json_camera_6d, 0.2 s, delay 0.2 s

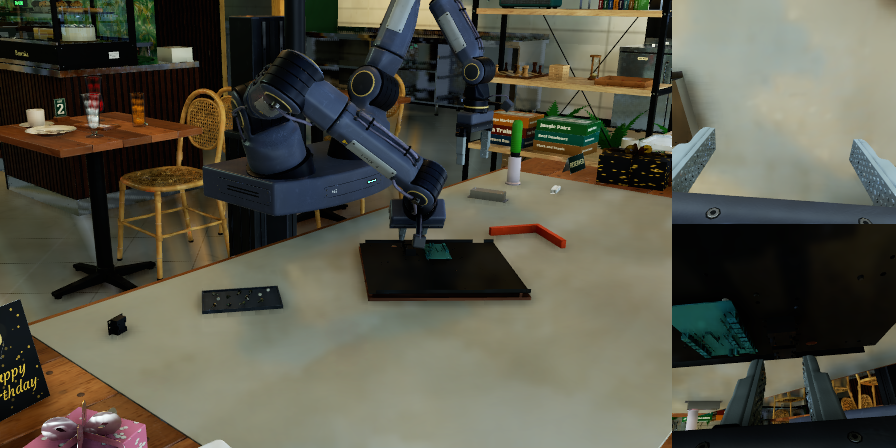R 164 22 1543, -2 45 89, -100 0 -3, 30. L 363 -179 1880, -1 95 30, -66 22 -72, 110. Base. Camera 546, 1 -95 -30
{"right": {"position": [0.164, 0.022, 1.543], "rotation": [0.014, 0.894, -0.448, -1.000, 0.002, -0.027], "gripper": 0.030}, "left": {"position": [0.363, -0.179, 1.880], "rotation": [0.751, 0.205, -0.628, -0.661, 0.218, -0.718], "gripper": 0.110}, "base": [0.000, 0.000, 0.000]}

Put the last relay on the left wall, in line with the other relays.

{"right": {"position": [0.163, 0.022, 1.541], "rotation": [0.019, 0.895, -0.446, -0.999, 0.003, -0.036], "gripper": 0.038}, "left": {"position": [0.363, -0.179, 1.880], "rotation": [0.746, 0.210, -0.632, -0.665, 0.214, -0.715], "gripper": 0.110}, "base": [0.000, 0.000, 0.000]}
